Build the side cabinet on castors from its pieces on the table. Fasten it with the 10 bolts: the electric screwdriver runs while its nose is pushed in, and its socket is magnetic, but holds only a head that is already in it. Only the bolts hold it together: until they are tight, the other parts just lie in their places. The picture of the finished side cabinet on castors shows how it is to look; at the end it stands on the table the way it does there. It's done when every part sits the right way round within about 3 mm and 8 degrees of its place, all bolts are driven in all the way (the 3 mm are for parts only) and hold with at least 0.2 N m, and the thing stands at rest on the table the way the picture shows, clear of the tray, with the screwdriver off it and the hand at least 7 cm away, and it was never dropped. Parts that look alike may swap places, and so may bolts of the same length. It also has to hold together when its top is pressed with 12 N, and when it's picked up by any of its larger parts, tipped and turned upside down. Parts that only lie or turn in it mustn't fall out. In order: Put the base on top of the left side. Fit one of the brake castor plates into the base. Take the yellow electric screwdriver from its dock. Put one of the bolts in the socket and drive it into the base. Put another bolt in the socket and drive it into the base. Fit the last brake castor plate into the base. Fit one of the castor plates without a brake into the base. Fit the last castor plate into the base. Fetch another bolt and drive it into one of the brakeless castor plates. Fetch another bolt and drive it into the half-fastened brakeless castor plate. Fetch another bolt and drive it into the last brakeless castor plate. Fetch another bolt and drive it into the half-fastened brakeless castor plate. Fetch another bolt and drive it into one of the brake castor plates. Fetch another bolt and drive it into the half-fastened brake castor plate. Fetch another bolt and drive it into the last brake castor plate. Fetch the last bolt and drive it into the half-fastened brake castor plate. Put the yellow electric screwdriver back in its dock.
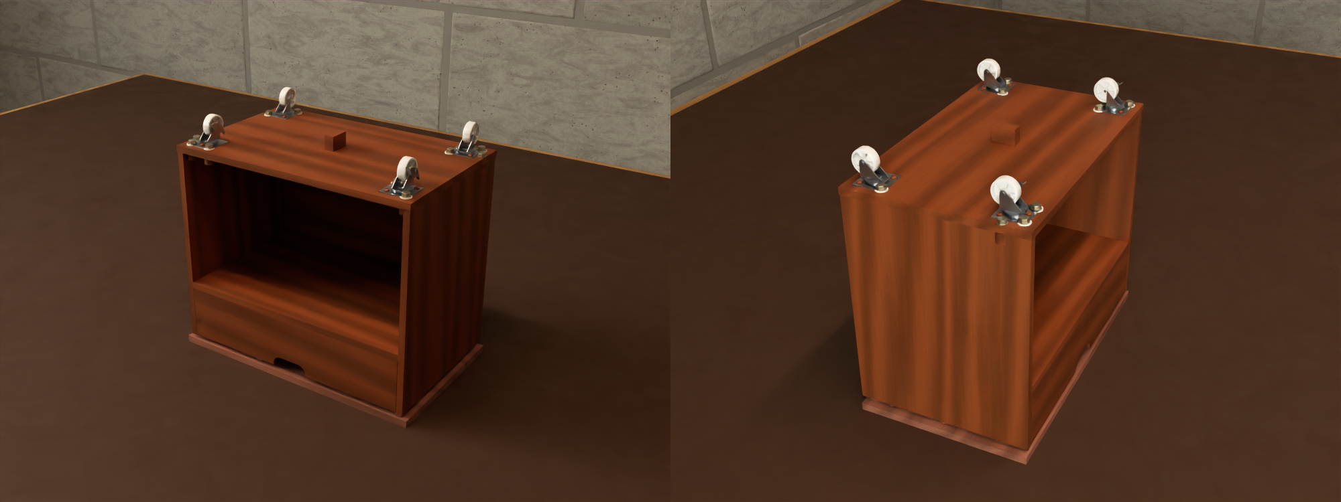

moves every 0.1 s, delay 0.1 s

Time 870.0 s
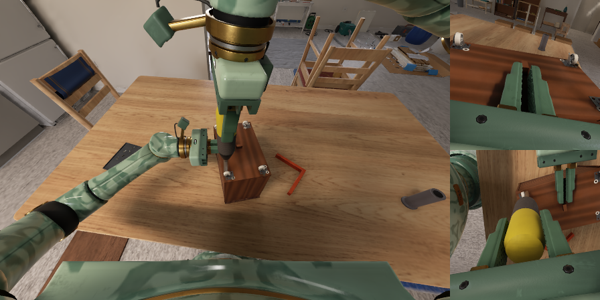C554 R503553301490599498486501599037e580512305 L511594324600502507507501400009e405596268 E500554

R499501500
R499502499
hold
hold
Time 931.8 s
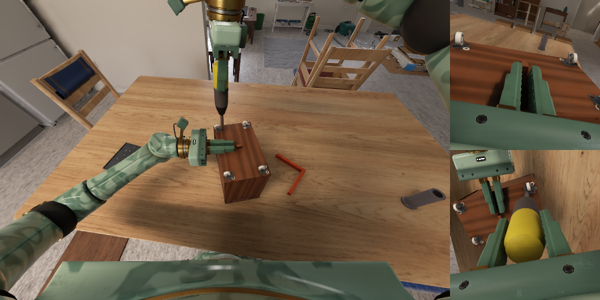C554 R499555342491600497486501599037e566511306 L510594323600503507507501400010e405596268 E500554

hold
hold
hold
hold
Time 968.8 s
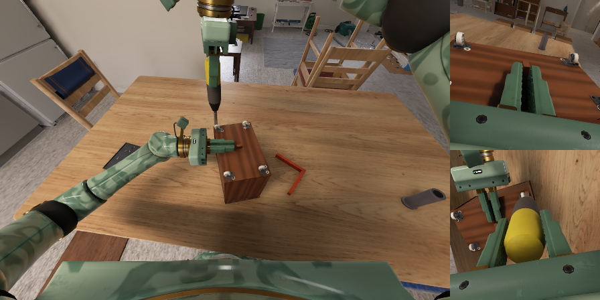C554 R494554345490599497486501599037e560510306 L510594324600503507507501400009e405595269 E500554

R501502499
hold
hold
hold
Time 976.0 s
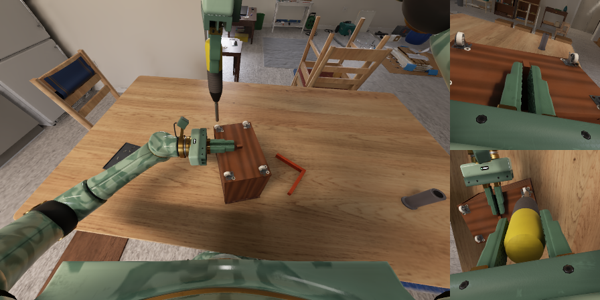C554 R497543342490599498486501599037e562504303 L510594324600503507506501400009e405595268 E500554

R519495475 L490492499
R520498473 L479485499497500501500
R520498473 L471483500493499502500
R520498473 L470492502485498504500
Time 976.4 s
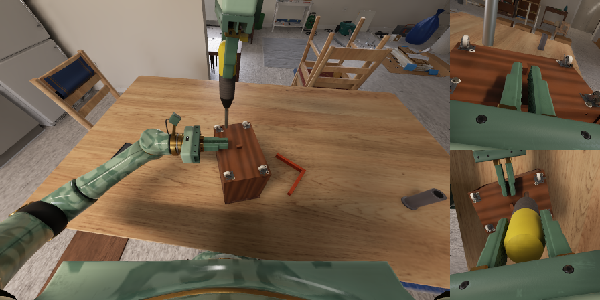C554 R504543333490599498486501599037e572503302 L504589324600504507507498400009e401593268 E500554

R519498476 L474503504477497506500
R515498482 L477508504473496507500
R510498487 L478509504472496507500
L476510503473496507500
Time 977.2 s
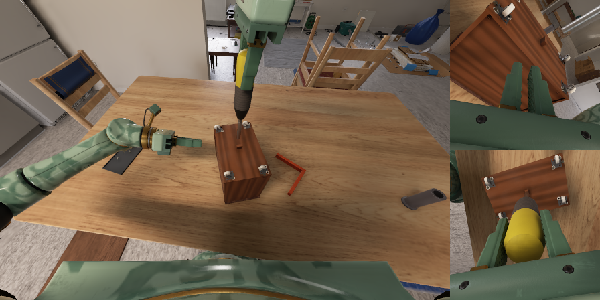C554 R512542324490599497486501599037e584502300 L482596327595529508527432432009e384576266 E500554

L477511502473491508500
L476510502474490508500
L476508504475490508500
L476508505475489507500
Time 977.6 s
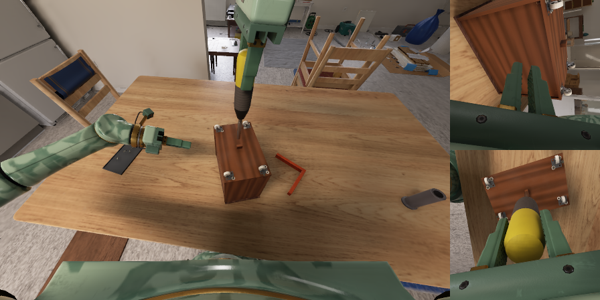C554 R512542324490599497486501599037e584502300 L473600329591541508540417462009e381571265 E500554

L476509505475487507500
L476509504475486508500
L475508505476486508500
L476509504476486508500
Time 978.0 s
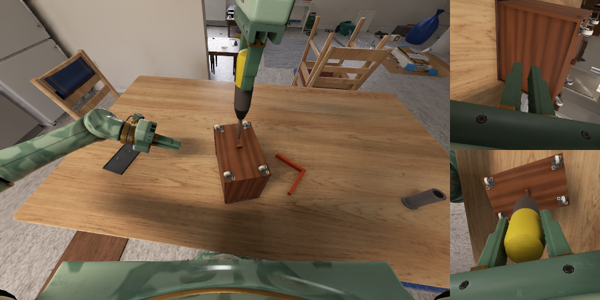C554 R512542324490599497486501599037e584502300 L463604331585552507552415502009e379565265 E500554

L477509503477485508500
L478510503477483508500
L477510503478483508500
L476510504479482508500
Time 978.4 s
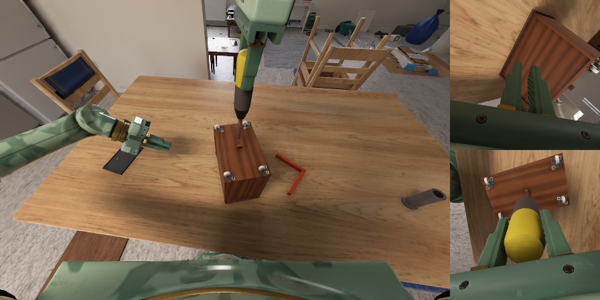C554 R512542324490599497486501599037e584502300 L452609332576564506555430546009e377561265 E500554

L476509505480482508500
L475509505480481508500
L475509504481480508500
L474509505481479508500
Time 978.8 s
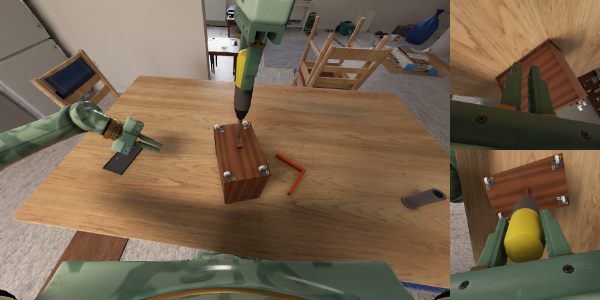C554 R512542324490599497486501599037e584502300 L441613334567574506544454577009e376558265 E500554

L474508505482479508500
L475509506483479508500
L477510505484478508500
L478510504484477508500
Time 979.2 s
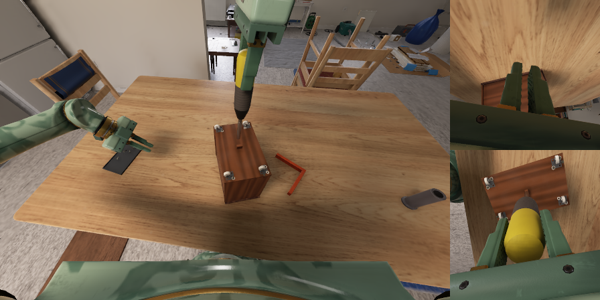C554 R512542324490599497486501599037e584502300 L432617336558581505524477594009e376557266 E500554

L476508503485476509503
L476508503486476508503
L475508503486476508497
L476508504487476508500
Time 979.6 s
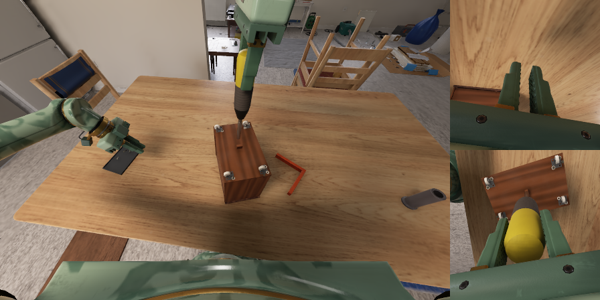C554 R512542324490599497486501599037e584502300 L422621337547588505491499600011e376556266 E500554

L476507505488475509500
L477508504489475509500
L476508503490474509500e501496504
L476508504491474508500
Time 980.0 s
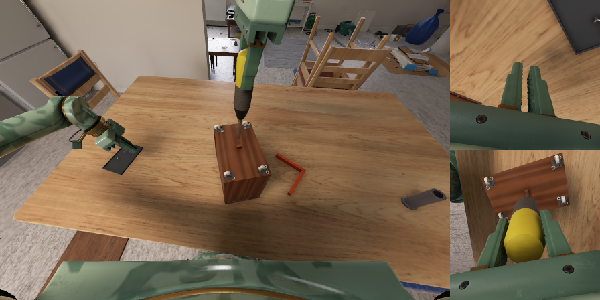C554 R512542324490599497486501599037e584502300 L412624339534594503456513589008e377555268 E500554

L475508505492474508500
L475508505493473509500
L475508504493473509500
L475507503494473509500
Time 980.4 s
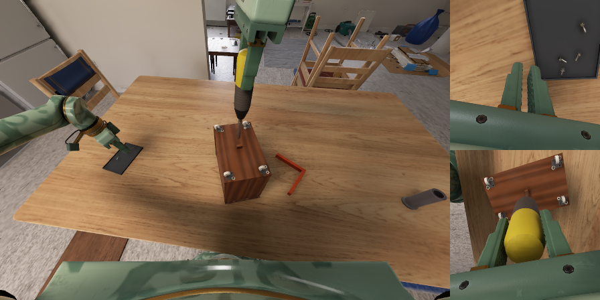C554 R512542324490599497486501599037e584502300 L401628340522598503424515563008e378554270 E500554

L474507503495473509500
L473508503496473509500
L474509503497473509500
L478509503498476508500
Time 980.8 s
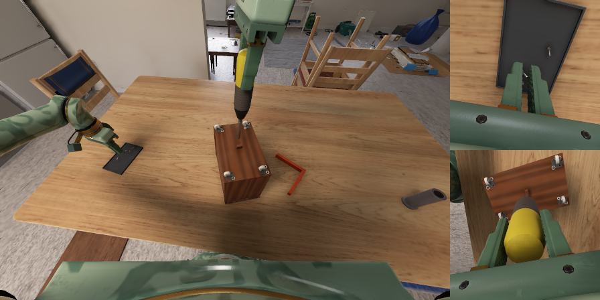C554 R512542324490599497486501599037e584502300 L391631342509600502404508528008e379555272 E500554

L482509502498480507500
L489510501499488504500
L496510500
L500506500
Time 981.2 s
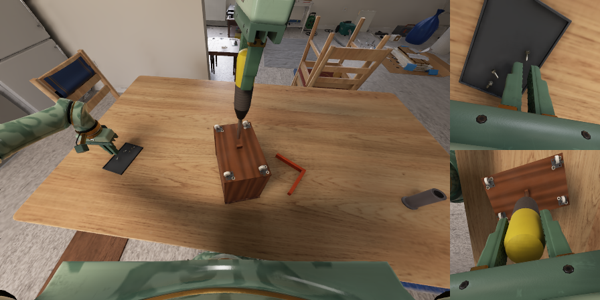C554 R512542324490599497486501599037e584502300 L384635342501600500400501504008e381557274 E500554

hold
hold
hold
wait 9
L500501499499500500500
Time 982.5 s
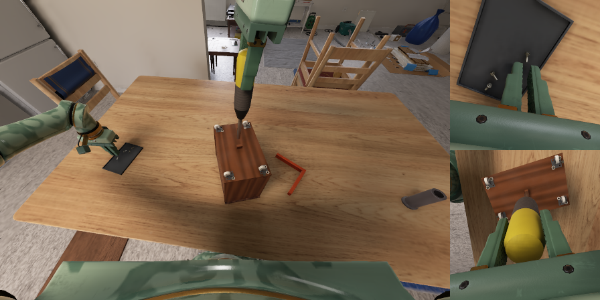C554 R512542324490599497486501599037e584502300 L385636342501600500400501505008e381558274 E500554

L499503498
L500504497499500501500
L500505497
L501505499
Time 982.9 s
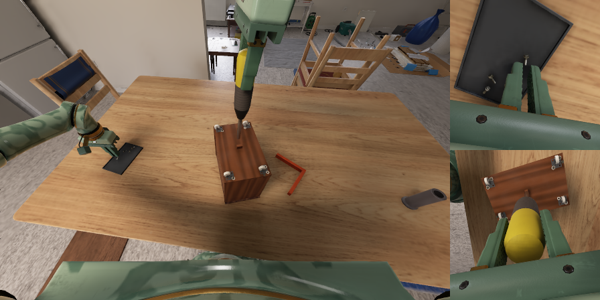C554 R512542324490599497486501599037e584502300 L384638342500600499400500505008e382558274 E500554

L500505500
L500505500
L500505499
L500505499
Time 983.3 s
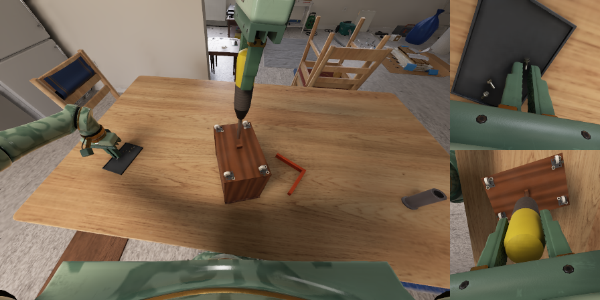C554 R512542324490599497486501599037e584502300 L384640342500600499400500505008e382559275 E500554

L501505499
L501504499
L501502500
L500499500
hold
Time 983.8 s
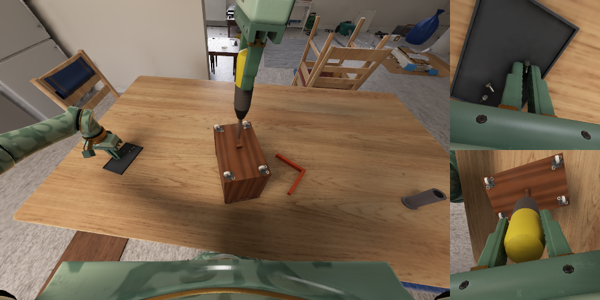C554 R512542324490599498486501599037e584502300 L384642342500600499400500504008e383560275 E500554

hold
hold
hold
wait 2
L500499499500500500497
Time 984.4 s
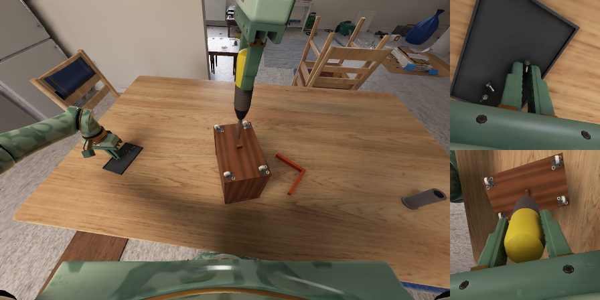C554 R512542324490599497486501599037e584502300 L385642342500600499400500505008e383560275 E500554

hold
hold
L500500500500500500497
hold
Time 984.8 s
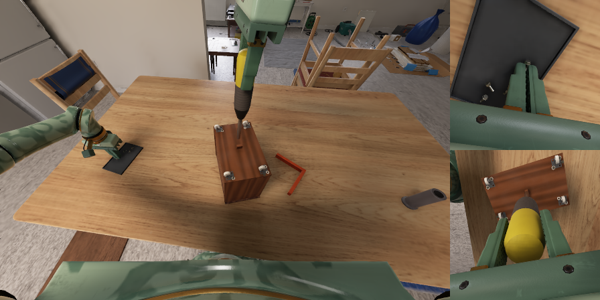C554 R512542324490599497486501599037e584502300 L384642342500600499400500505002e383560275 E500554

hold
L501499499500500500506
hold
hold
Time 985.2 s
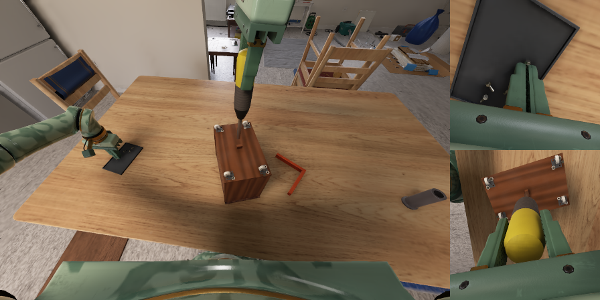C554 R512542324490599497486501599037e584502300 L385642342500600499400500505002e383560275 E500554

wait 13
L500496500
L500490499
L503482499501504499500
L508476498502509497500
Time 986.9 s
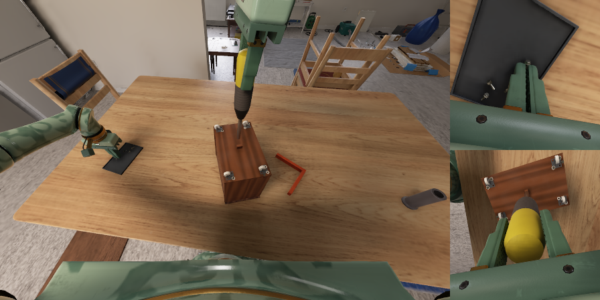C554 R512542324490599497486501599037e584502300 L385640342500600499400500505002e382559275 E500554

L515478497502516494500
L521485496502523492500
L525491496503527491500
L526492495504527491500
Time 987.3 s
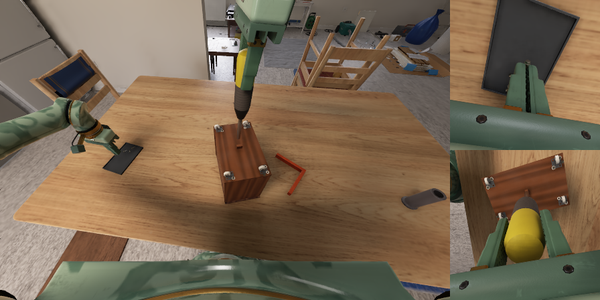C554 R512542324490599497486501599037e584502300 L392632341508600501405508531002e379556271 E500554

L526491495505527491500
L525490495506528491500
L524490494506528491500
L525491494507527491500
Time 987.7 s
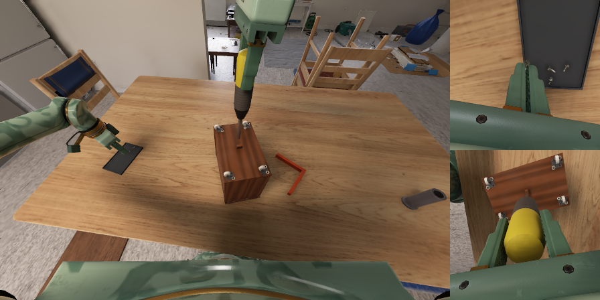C554 R512542324490599497486501599037e584502300 L401629340520598503423514562002e378555270 E500554

L526490494508526491500
L526490494509526492500
L525490495510526492500
L526490495511526491500
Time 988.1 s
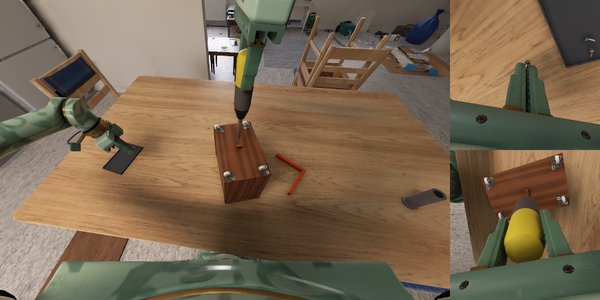C554 R512542324490599497486501599037e584502300 L411625338533594504454512588002e377555267 E500554

L526490495512526491500
L526490495513525492500
L526490495513524492500
L526491495514524491500
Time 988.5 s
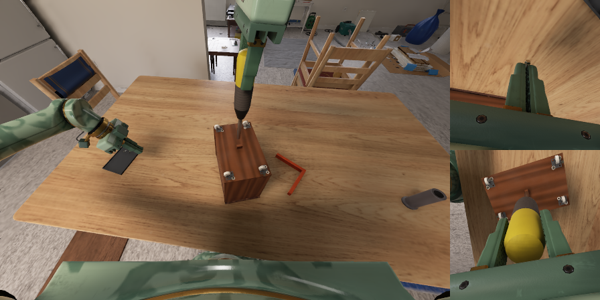C554 R512542324490599497486501599037e584502300 L422622336545589505491499600002e376556266 E500554

L526491495515524491500
L525490495516523492500
L524490495517522492500
L524490495518522492500
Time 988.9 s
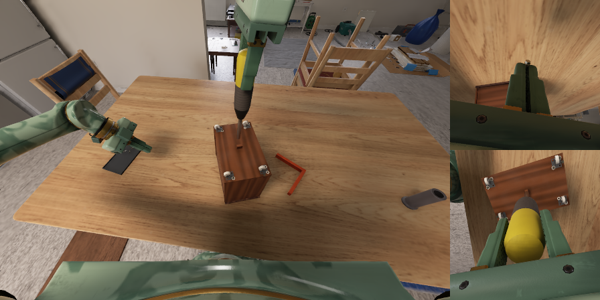C554 R512542324490599497486501599037e584502300 L433618335557582506523477595002e376557265 E500554

L525490496519522492500
L525491495519521492500
L525490494519520491500
L525490494520519492500
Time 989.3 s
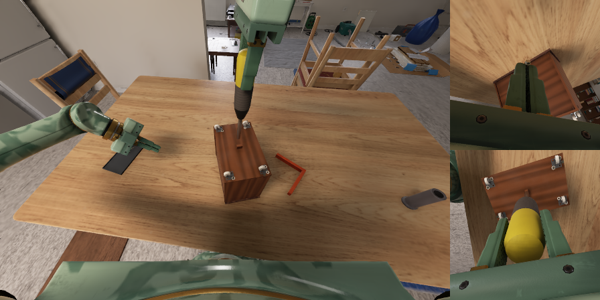C554 R512542324490599497486501599037e584502300 L443614334567574507546451574002e376559265 E500554

L526488495521519492500e501503501
L526488494522518492500
L526488494522517492500
L525488494523517492500
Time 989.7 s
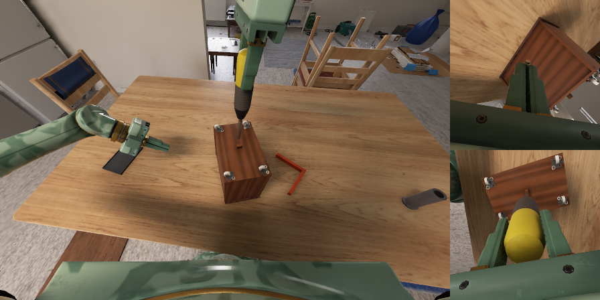C554 R512542324490599497486501599037e584502300 L454609332577563507556428541002e377561265 E500554

L524489495523516492500
L524489495524515492500
L525490495525514492500
L525490496525513492500
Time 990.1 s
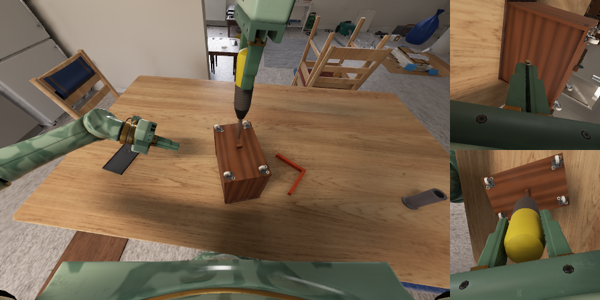C554 R512542324490599497486501599037e584502300 L466604330586551508551414496002e379566265 E500554

L525490496525513492500
L525490495526512492500
L525490494526511493500
L525488494526510493500
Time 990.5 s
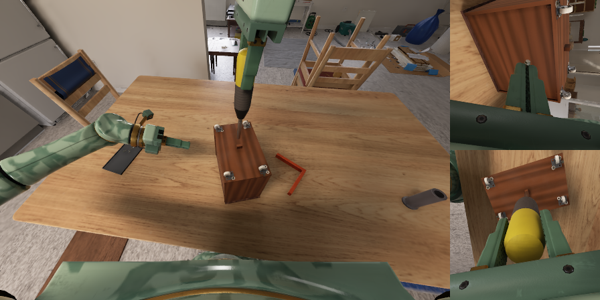C554 R512542324490599497486501599037e584502300 L476600328592538508538418456002e382572266 E500554

L525488495527509492500
L524489496527508492500
L523490496527507492500
L523490495528506492500
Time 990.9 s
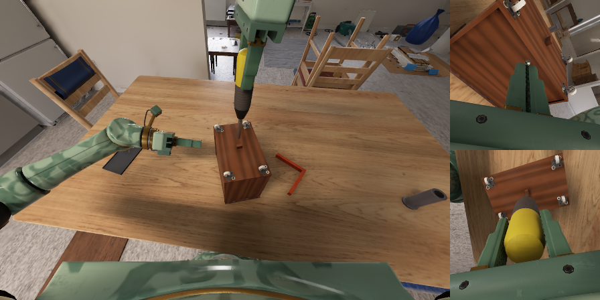C554 R512542324490599497486501599037e584502300 L485595327596527508524436427002e386578266 E500554

L523490494528505492500
L523489493528505493500
L523488494528504493500
L523489495527504492500
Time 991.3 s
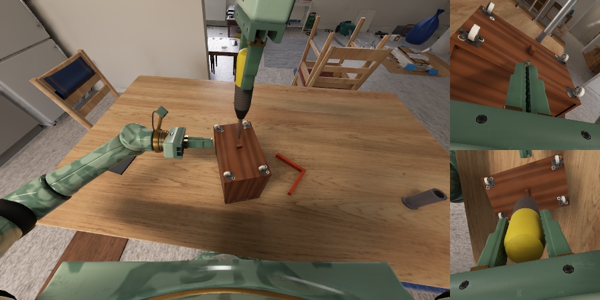C554 R512542324490599497486501599037e584502300 L495591325599513508512468406002e392586266 E500554

L524495496522503494500
L526503497514502496500
L523508498507501498500
L518508499
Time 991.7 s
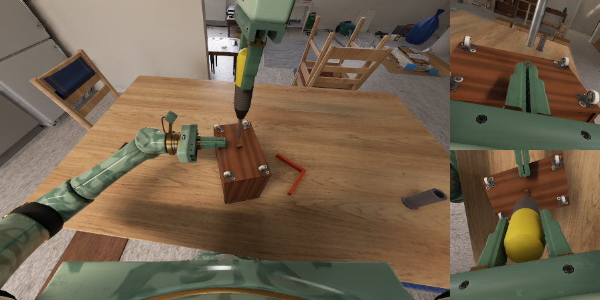C554 R512542324490599497486501599037e584502300 L507590323600502506506499400002e403595268 E500554

L510506499
L504506499
hold
L500502500
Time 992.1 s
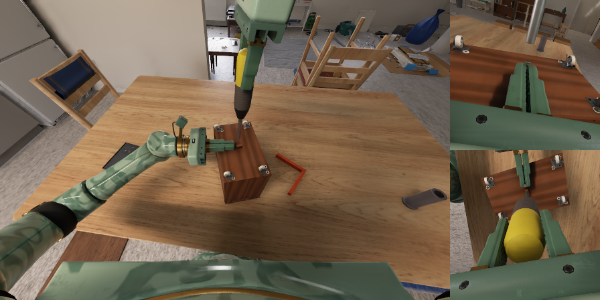C554 R512542324490599497486501599037e584502300 L510592323600502506506500400002e405596268 E500554

L500500500
hold
hold
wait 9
R497502499
